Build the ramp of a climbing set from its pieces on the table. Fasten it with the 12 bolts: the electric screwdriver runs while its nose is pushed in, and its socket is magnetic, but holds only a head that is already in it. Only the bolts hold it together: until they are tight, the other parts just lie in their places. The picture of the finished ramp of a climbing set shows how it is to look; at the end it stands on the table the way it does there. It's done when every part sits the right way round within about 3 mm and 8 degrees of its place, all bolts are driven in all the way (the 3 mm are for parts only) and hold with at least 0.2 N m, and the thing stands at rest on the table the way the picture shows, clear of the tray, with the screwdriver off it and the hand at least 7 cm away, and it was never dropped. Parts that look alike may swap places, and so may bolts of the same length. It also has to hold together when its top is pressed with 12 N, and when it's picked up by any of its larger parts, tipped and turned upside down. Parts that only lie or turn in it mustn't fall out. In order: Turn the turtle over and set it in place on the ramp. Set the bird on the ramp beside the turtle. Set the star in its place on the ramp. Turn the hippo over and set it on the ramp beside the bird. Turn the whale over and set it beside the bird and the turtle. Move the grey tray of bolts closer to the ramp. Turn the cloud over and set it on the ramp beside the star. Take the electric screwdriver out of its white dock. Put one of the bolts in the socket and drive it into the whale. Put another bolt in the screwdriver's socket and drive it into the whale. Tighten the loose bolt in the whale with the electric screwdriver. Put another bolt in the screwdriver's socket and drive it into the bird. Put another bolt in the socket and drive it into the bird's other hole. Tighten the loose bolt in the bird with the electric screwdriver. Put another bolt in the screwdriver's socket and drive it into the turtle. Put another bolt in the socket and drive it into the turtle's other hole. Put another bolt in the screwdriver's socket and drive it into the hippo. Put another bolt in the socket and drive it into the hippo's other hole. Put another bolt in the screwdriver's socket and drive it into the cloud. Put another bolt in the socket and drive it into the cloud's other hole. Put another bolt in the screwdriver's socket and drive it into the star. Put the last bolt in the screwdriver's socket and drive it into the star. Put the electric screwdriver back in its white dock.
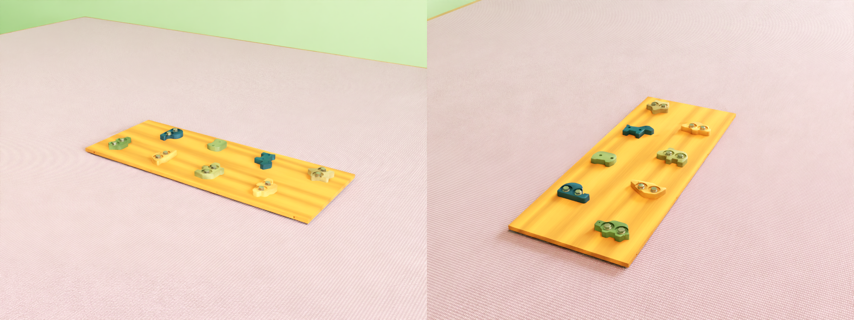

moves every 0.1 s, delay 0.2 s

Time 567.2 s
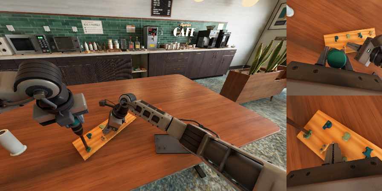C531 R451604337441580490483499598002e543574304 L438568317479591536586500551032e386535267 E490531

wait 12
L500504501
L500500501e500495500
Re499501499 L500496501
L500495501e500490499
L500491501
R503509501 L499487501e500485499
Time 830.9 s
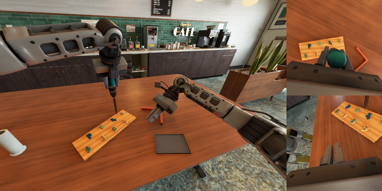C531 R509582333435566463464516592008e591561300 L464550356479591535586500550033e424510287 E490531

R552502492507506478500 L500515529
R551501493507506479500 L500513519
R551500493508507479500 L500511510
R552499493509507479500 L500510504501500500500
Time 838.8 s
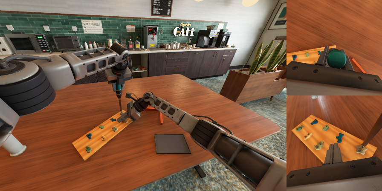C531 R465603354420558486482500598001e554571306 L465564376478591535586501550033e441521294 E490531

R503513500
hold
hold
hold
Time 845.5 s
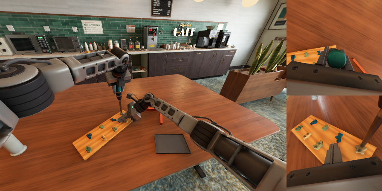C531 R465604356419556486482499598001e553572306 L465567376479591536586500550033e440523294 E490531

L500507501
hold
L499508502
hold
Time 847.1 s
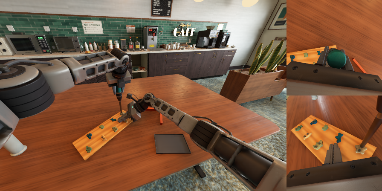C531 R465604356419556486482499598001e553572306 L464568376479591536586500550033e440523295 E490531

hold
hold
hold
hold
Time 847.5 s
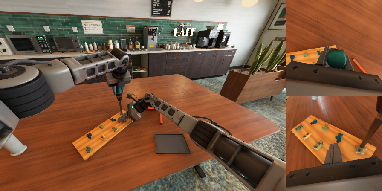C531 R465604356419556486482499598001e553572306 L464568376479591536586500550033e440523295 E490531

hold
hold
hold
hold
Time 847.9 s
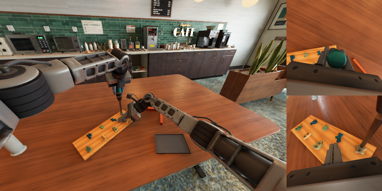C531 R465604356419556486482499598001e553572306 L464568376479591536586500550033e440523295 E490531

hold
hold
hold
hold
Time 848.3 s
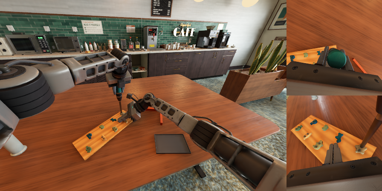C531 R465604356419556486482499598001e553572306 L464568376479591536586500550033e440523295 E490531

hold
hold
hold
hold
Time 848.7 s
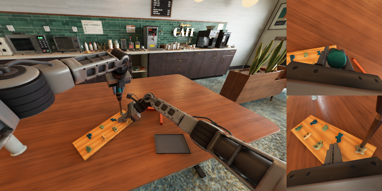C531 R465604356419556486482499598001e553572306 L464568376479591536586500551033e440523295 E490531

hold
hold
hold
hold
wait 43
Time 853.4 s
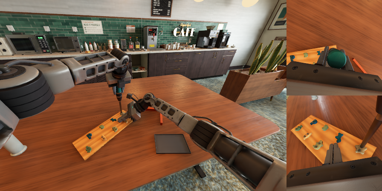C531 R465604356419556486482499598001e553572306 L464568376479591536586500550033e440523295 E490531

hold
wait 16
L500504501
L500500501
L499497501
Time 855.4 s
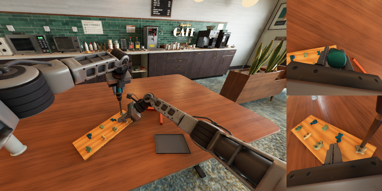C531 R465604356419556486482499598001e553572306 L464568376479591536586500550033e440523294 E490531

L499495501
R503511499 L499490500
R503509499 L499486500
R503503499 L497482498
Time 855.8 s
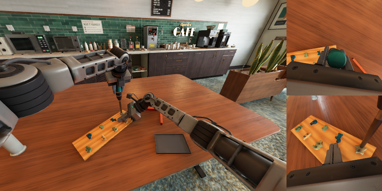C531 R465603355419556486482499598001e553572306 L464567376479591536586500550033e440522294 E490531

R503495499 L493477496
R502486499500500496500 L479477488
R502478500500500495500 L466483479
R515478496500501492500 L458488474
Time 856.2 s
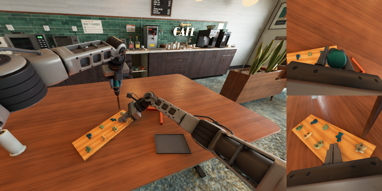C531 R466602355420559486482500598001e555571306 L462558374479591536586500550033e439518293 E490531

R532479491501501488540 L458490472
R544480487501501487500 L459490470
R548483484500502487500 L458491470
R550486483500502487500 L458491470e459495471
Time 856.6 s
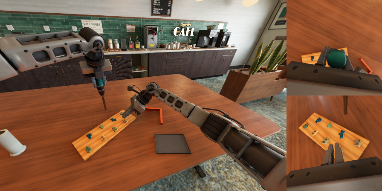C531 R475592352429570488484501599022e562565308 L444552362479591536587500550033e417513286 E490531

R550487483500501487500 L458489469
R549486483500501488500 L458489469
R549484483501501488500 L457490470
R551485484501501487500 L457490471
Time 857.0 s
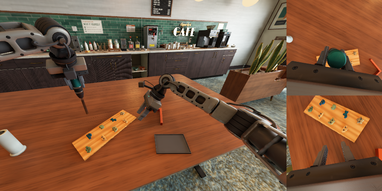C531 R494586346442581490487503599041e580559306 L428548351479591536586500550033e398512273 E490531

R552486485500502487500 L457491471
R552486485500502487500 L458490472
R550485485501502487500 L458489473
R549485485501502487500 L459489473
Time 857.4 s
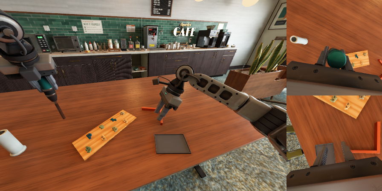C531 R519579338460591493492504600041e594552301 L406544336479591536586500550033e384513258 E490531

R548486485501501487500 L459489472
R549486484501501488500 L459489472
R551486484501502488500 L458490472e490506470
R550486484501502487500 L460491473
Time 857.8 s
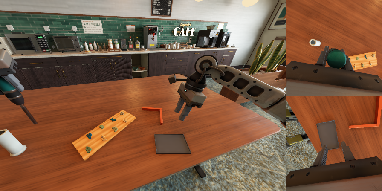C531 R541573331478598497495502600041e605546294 L388539324479591536587500550033e377517244 E490531

R546485485501502488500e519482477 L462491475
R535488489501501491500 L470492481
R523493493501501494500 L481495487
R512498497 L490498494500500500500
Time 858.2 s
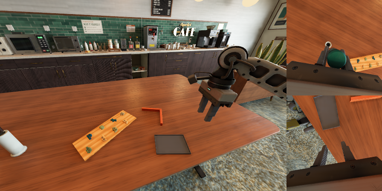C531 R562568325495600500499500600041e615541283 L370537313479591536586500550033e373522232 E490531

hold
R501500500
hold
hold
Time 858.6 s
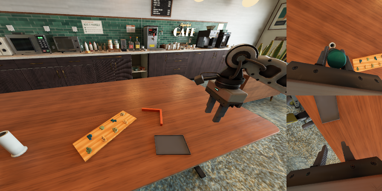C531 R566567323499600500500500600041e617539280 L366536310479591536586500550033e372522229 E490531

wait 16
L499502503
L496505508
L494511511
L495516512
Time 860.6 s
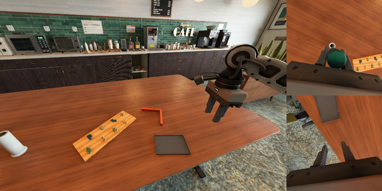C531 R566567323499600500500500600041e617539280 L366537311479591536586500550033e372522229 E490531

L496522508
L498527503
L500530500
L501530500
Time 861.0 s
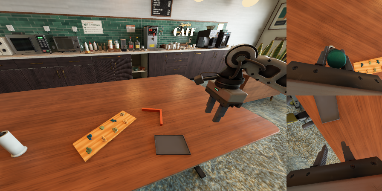C531 R566567323499600500500500600041e617539280 L364546315479591535586500550033e372524230 E490531

L500530500
L500530499
L500525499
L501517500
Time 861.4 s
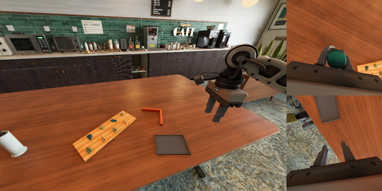C531 R566567323499600500500500600041e617539280 L364560316479591536586500550033e371528227 E490531

L501509500
hold
hold
hold
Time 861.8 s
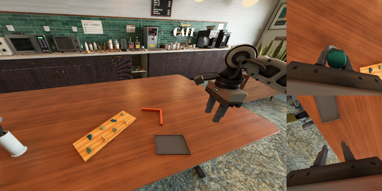C531 R566567323499600500500500600041e617539280 L364567315479591536586500550033e371531225 E490531

Le500509503
Re500500501
hold
hold
hold
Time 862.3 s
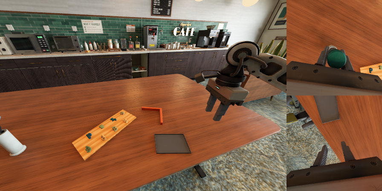C531 R566565323499600500500500600041e617538280 L364565315479591535587500550033e370531226 E490531

hold
hold
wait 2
L499501500
L499504500
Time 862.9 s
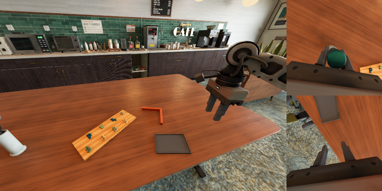C531 R566565323499600500500500600041e617537280 L364565315479591536587500550033e371531226 E490531

L499507500
L500507500
L500507500
L501505500
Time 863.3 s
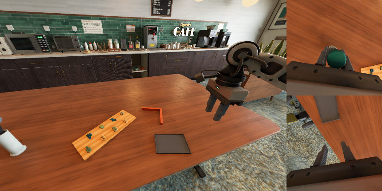C531 R566565323499600500500500600041e617537280 L363567316479591535586500550033e370531226 E490531

L501502500
hold
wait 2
Le500506501
L500501499500500499538
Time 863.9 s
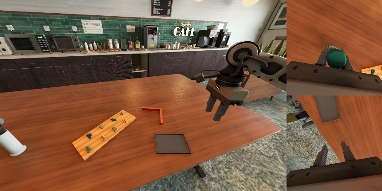C531 R566565323499600500500500600041e617537280 L363569316479591536586500550033e370532225 E490531

hold
L500500500500500500500
hold
hold
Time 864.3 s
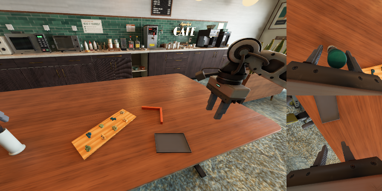C531 R566563323499600500500500600041e617537280 L363568316480591536587500550071e370532225 E490531

hold
hold
L500495501
L500488501
L499478501
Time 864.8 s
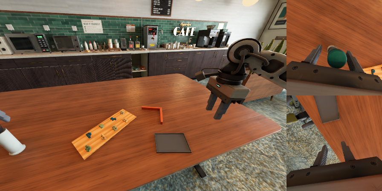C531 R566563323499600500500500600041e617537280 L363568316479591536587500550071e370532225 E490531

L499470500
L499464500
L500464501
L500470501
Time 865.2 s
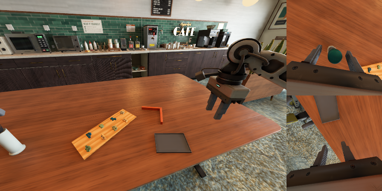C531 R566563323499600500500500600041e617537280 L363559316479591536587500550071e371530227 E490531

L500478500
L500488499
L500495500
hold
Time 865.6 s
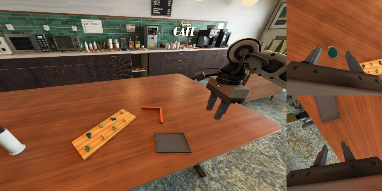C531 R566563323499600500500500600041e617537280 L363546316479591536587500550071e371526231 E490531

hold
hold
hold
hold
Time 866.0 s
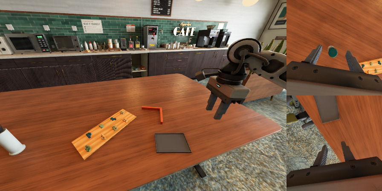C531 R566563323499600500500500600041e617537280 L363544316479591536587500550071e372526232 E490531

hold
hold
hold
hold
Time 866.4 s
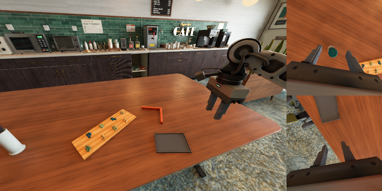C531 R566563323499600500500500600041e617537280 L363544316479591536587500550071e372526232 E490531

hold
hold
hold
hold
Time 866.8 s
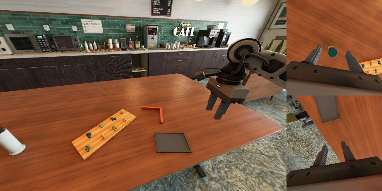C531 R566563323499600500500500600041e617537280 L363544316479591536587500550071e372526232 E490531

done
